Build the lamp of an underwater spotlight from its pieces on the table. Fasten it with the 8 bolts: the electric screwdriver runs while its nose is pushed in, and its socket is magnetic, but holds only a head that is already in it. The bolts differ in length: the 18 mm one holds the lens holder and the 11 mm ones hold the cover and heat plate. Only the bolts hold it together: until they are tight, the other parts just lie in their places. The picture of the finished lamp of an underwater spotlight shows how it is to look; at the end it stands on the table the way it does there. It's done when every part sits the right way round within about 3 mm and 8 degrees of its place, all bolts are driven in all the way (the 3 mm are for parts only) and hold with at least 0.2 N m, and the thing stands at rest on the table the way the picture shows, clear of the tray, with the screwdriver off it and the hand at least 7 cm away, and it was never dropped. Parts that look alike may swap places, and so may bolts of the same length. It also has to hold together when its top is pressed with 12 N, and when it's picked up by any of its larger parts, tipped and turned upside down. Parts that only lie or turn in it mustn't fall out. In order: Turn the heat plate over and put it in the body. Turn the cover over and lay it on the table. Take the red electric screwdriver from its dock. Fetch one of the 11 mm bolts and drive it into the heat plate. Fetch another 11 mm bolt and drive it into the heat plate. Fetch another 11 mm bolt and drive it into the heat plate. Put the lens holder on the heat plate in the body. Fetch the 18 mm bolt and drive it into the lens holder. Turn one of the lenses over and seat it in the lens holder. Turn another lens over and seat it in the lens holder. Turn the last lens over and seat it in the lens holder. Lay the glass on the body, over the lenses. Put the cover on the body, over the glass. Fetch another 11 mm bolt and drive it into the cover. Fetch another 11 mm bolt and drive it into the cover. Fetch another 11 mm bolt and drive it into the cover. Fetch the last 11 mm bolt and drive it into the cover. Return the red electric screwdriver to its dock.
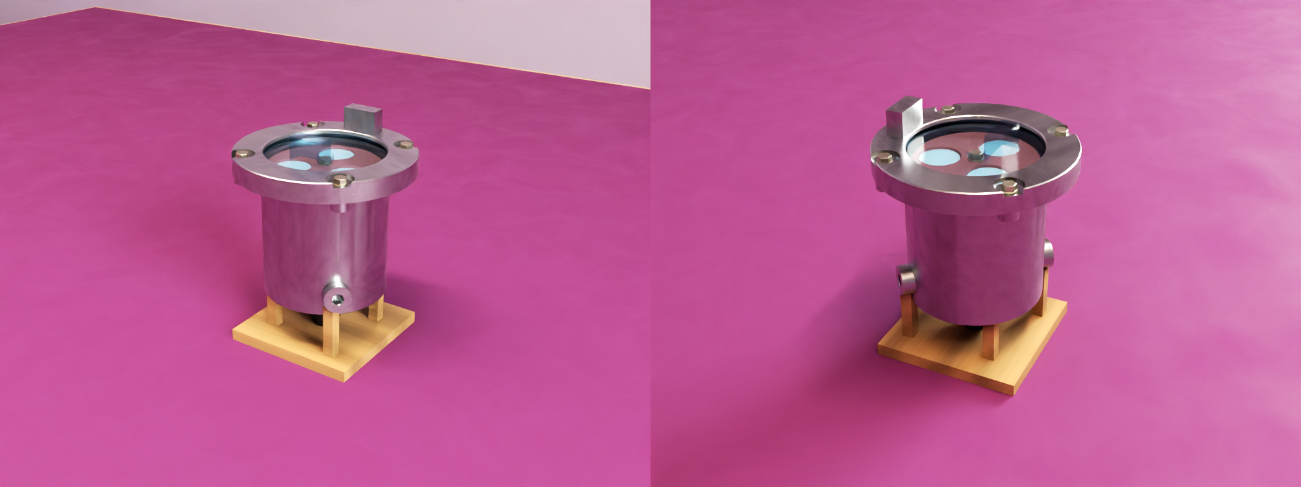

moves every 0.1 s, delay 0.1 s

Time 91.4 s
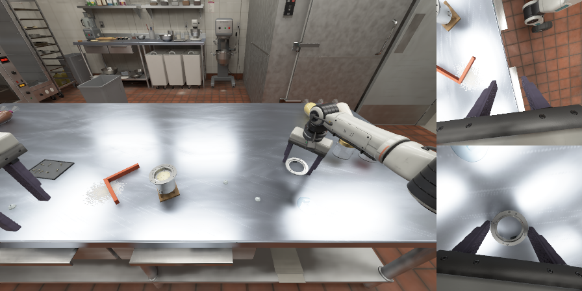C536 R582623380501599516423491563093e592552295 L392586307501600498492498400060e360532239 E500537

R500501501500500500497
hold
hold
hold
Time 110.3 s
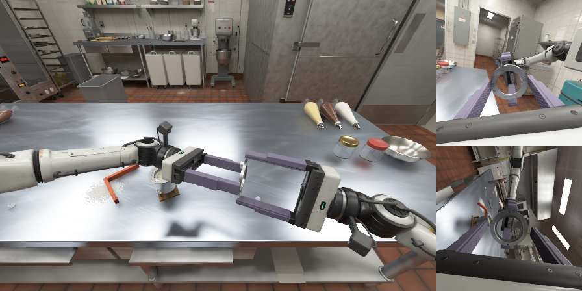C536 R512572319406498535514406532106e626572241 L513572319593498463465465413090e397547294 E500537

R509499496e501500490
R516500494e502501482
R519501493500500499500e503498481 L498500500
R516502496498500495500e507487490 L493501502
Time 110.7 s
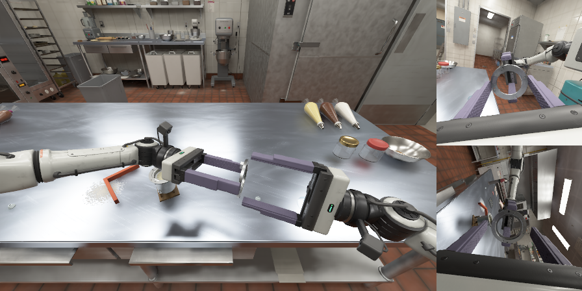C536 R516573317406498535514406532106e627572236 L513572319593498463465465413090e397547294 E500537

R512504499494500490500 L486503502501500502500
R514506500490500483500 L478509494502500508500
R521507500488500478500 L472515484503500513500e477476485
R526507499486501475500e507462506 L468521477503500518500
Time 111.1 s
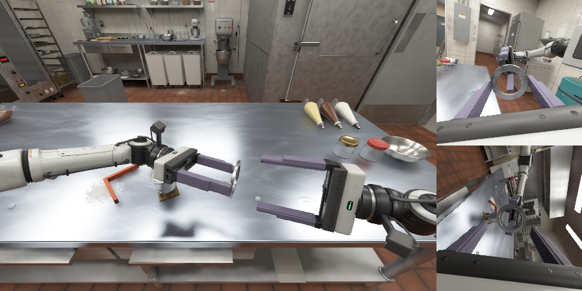C536 R523574316407516534499409540106e632558235 L507574318593504463467464413090e393544291 E500537

R529509499485502473500 L465525473504500523500e474467478
R530510500485503472500e497506520 L461529476505499526500
R531508500485504471500 L457528482506499527500e483464477
R532509500485505471500 L455530488505499528500e487472479
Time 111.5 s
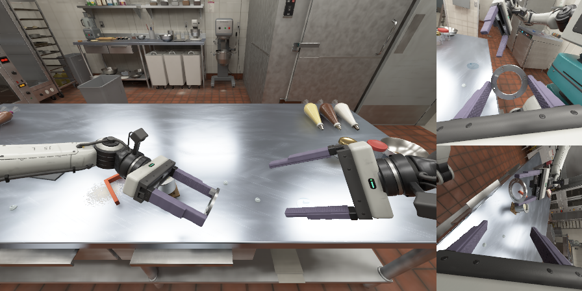C536 R535578315423557528467426559106e633549240 L491586308587536467481462410090e381532281 E500537

R532506501486504472500 L454527494506498529500e489481482
R532508499487504472500 L453529498506497529500e491491485
R533509498487504471500 L452529503506497529500e494495489
R535511498488504472500e483487536 L452529508507497528500e497500495
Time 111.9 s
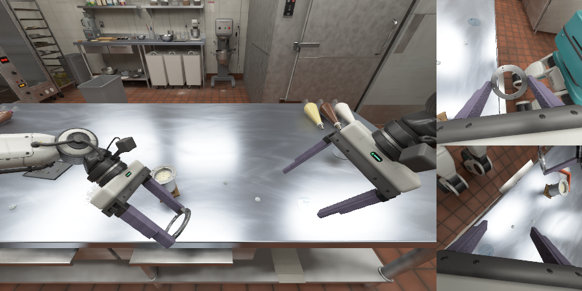C536 R550581315457589517447460575106e627552259 L471599305565572475501466406090e375523272 E500537

R533511498489504475500e489478524 L452528514507496527500e499502500
R526509498492503481500e493481515 L453527519507496526500
R517507498496502487500e495488509 L455525524507497524500e506503508
R509503499498501494500 L458521528506497520500
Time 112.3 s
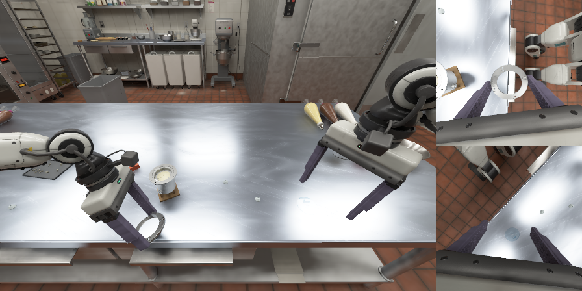C536 R564584315492600503443494582106e622545270 L450611310532594487517480403090e375523271 E500537

L462518530506497517500
R499500500500499500500 L470517527505498514500e508506513
L479516520503499510500
L489513511502499505500
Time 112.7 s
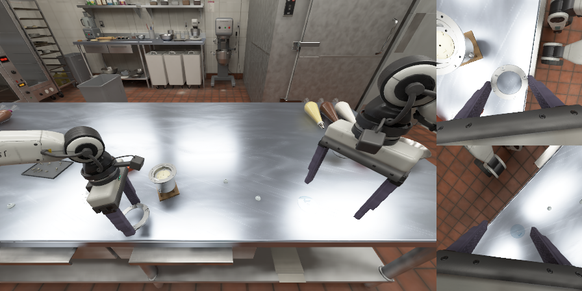C536 R567584314498600501444498583106e621543271 L433618323507600496525494403090e378524276 E500537

L496509504
L500506501501500501500
L500504500
L500502499
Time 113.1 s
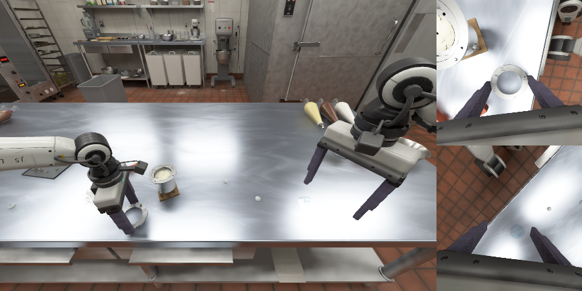C536 R566584314498600501443498582106e621543271 L430623326502600498526497403090e379526278 E500537

hold
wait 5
L500500500500500500514
L500500500500500500506
hold
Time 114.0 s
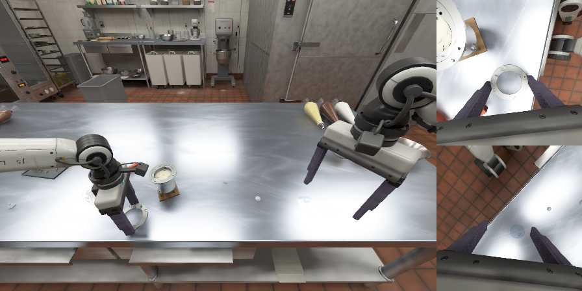C536 R566584314498600501443498582106e621543271 L430624325502600498526497403090e379526278 E500537

hold
L500499500500500500497
L500500500
hold
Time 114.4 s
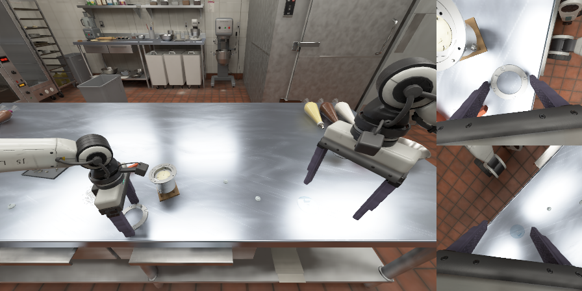C536 R566584314498600501443498582106e621543271 L430624325502600498526498403096e379526278 E500537

hold
L500500500500500500497
hold
hold
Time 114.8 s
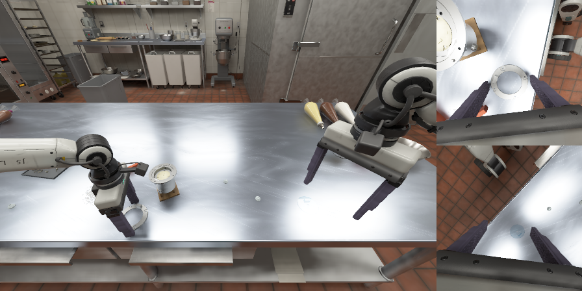C536 R566584314498600501443498582106e621543271 L430624325502600498526498403101e379526278 E500537

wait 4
L500500500500500500503
hold
hold
hold
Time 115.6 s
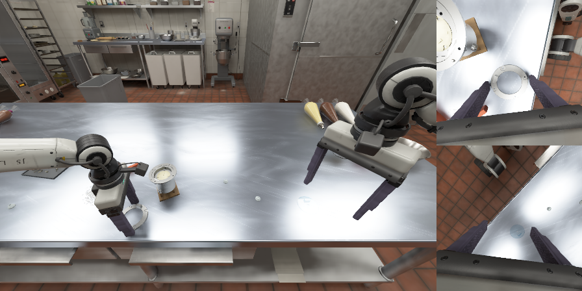C536 R566584314498600501443498582106e621543271 L430624325502600498526498403100e379526278 E500537

L500500500500500500497
hold
hold
hold
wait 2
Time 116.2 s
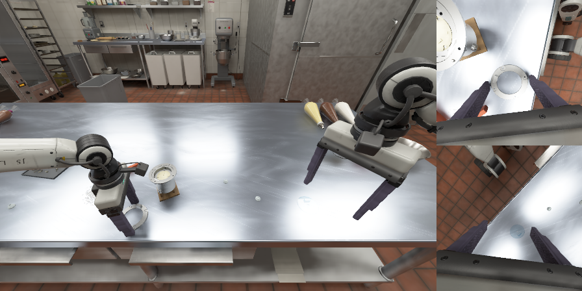C536 R566584314498600501443498582106e621543271 L430624325502600498526498403097e379526278 E500537

hold
hold
L500500500500500500503
hold
hold
hold
L500500500500500500497
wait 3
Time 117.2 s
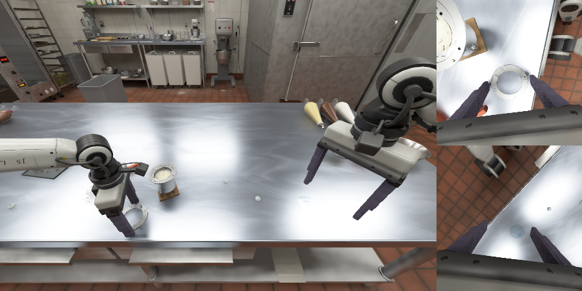C536 R566584314498600501443498582106e621543271 L430624325502600498526498403100e379526278 E500537

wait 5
L500500500500500500503
hold
hold
hold
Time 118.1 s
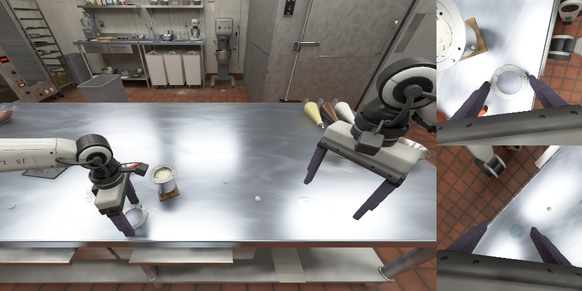C536 R566584314498600501443498582106e621543271 L430624325502600498526498403100e379526278 E500537

L500500500500500500497
hold
hold
hold
hold
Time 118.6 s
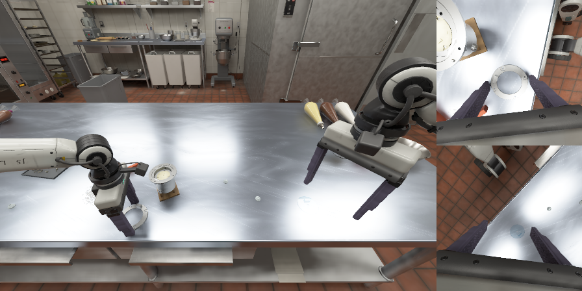C536 R566584314498600501443498582106e621543271 L430624325502600498526498403097e379526278 E500537

hold
hold
L500500500500500500503
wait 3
L500500500500500500503
L500500500500500500497
hold
hold
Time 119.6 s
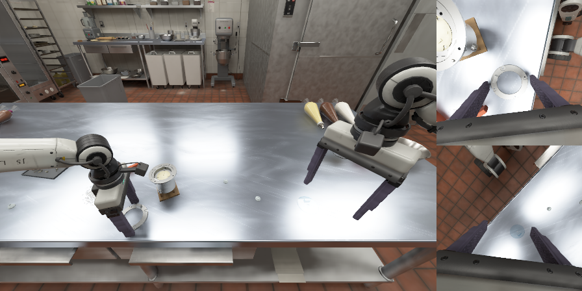C536 R566584314498600501443498582106e621543271 L430624325502600498526498403100e379526278 E500537

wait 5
L500500500500500500503
hold
hold
hold
L500500500500500500503
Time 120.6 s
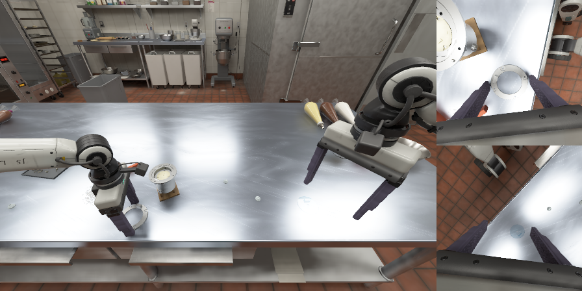C536 R566584314498600501443498582106e621543271 L430624325502600498526498403100e379526278 E500537

L500500500500500500497
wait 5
L500500500500500500503
hold
hold
hold
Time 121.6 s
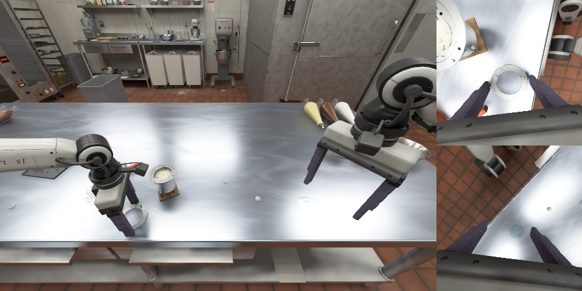C536 R566584314498600501443498582106e621543271 L430624325502600498526498403097e379526278 E500537

L500500500500500500497
hold
hold
hold
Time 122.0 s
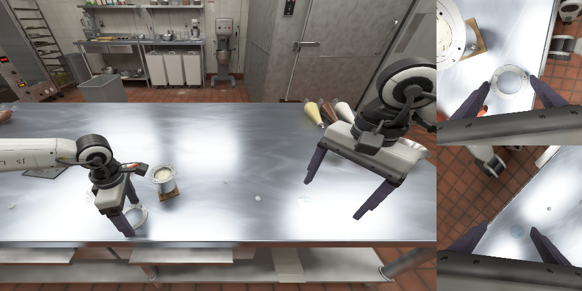C536 R566584314498600501443498582106e621543271 L430624325502600498526498403097e379526278 E500537

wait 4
L500500500500500500503
hold
hold
hold
L500500500500500500497
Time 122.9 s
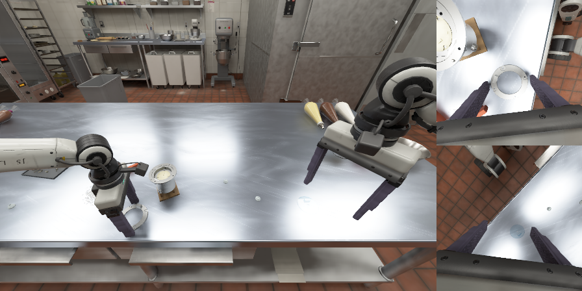C536 R566584314498600501443498582106e621543271 L430624325502600498526498403100e379526278 E500537

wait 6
L500500500500500500503
hold
hold
hold
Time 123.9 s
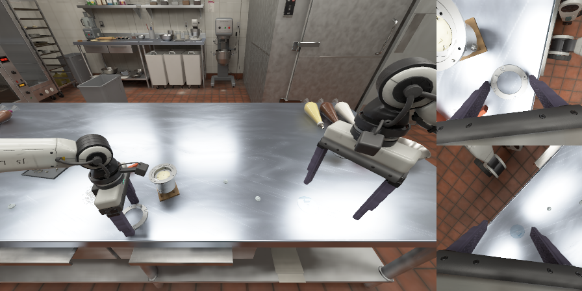C536 R566584314498600501443498582106e621543271 L430624325502600498526498403097e379526278 E500537

L500500500500500500497
hold
hold
hold
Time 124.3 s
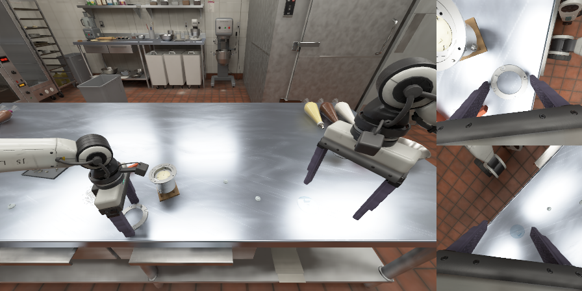C536 R566584314498600501443498582106e621543271 L430624325502600498526498403098e379526278 E500537

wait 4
L500500500500500500503
hold
hold
hold
L500500500500500500497
hold
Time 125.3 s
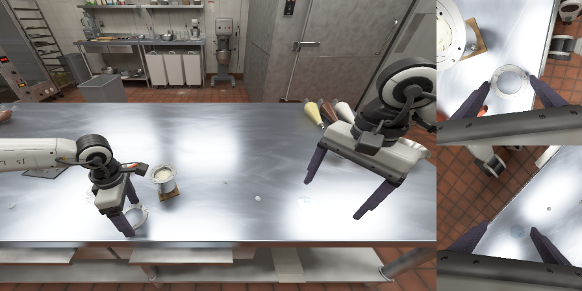C536 R566584314498600501443498582106e621543271 L430624325502600498526498403100e379526278 E500537

hold
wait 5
L500500500500500500503
hold
hold
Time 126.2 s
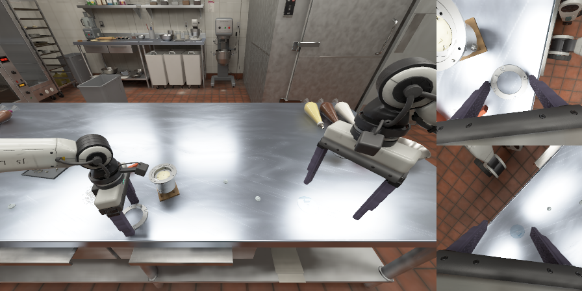C536 R566584314498600501443498582106e621543271 L430624325502600498526498403097e379526278 E500537

L500500500500500500497
hold
L500500500500500500496
L500494500500500500506
L500487500
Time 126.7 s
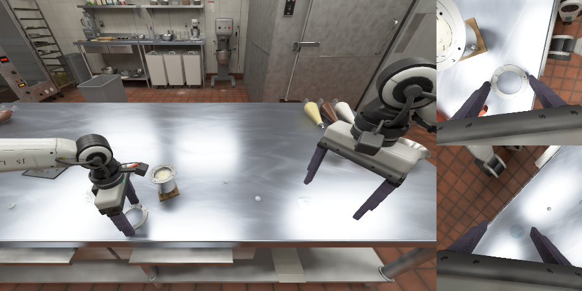C536 R566584314498600501443498582106e621543271 L430624325502600498526497403096e379526278 E500537

L500478500
L500470500
L500464499
L499462499
